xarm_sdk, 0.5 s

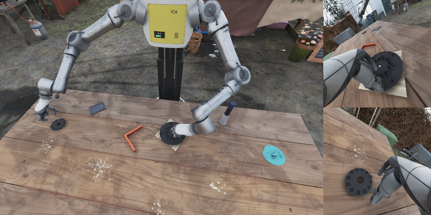R 590 -736 59, 1 1 -100, 89 -46 0, 27, tips 15 21 122, 17 81 123, 7 47 80, -11 44 71. L 573 141 38, -12 -9 -99, -1 100 -9, 12, tips 16 -31 123, 18 -71 124, 6 -47 79, -11 -44 71. Base. Camera 1037 129 870, -62 -12 -78, -17 99 -2
right.set_servo_cartesian([589.9, -735.7, 58.6, 179.9, -0.4, 62.3])
right.set_gripper_position(221)
right.move_thumb(14.8, 20.9, 122.3)
right.move_index(16.5, 81.0, 123.2)
right.move_middle(6.9, 47.1, 80.1)
right.move_ring(-10.7, 43.9, 71.0)
left.set_servo_cartesian([573.4, 141.2, 37.6, -175.0, -6.8, 179.9])
left.set_gripper_position(95)
left.move_thumb(16.4, -30.9, 122.5)
left.move_index(17.9, -70.8, 123.7)
left.move_middle(6.4, -46.6, 79.5)
left.move_ring(-11.2, -43.9, 71.4)
base.move(0.0, 0.0, 0.0)

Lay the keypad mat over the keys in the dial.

right.set_servo_cartesian([590.0, -735.8, 58.4, 179.9, -0.4, 62.3])
right.set_gripper_position(222)
right.move_thumb(14.8, 20.7, 122.3)
right.move_index(16.1, 81.0, 123.1)
right.move_middle(6.9, 47.1, 80.2)
right.move_ring(-10.6, 43.9, 71.1)
left.set_servo_cartesian([590.2, 140.6, 53.1, -175.0, -6.9, 179.8])
left.set_gripper_position(142)
left.move_thumb(15.6, -26.8, 122.5)
left.move_index(16.9, -74.7, 123.7)
left.move_middle(6.4, -46.6, 80.5)
left.move_ring(-11.2, -43.9, 71.5)
